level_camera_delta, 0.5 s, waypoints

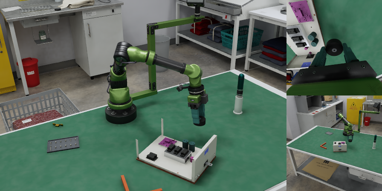R 219 771 1257, 11 99 -8, 51 1 86, 54. Camera 905, -2 46 89, 100 4 0

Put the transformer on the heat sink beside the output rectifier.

R490525397500531500494
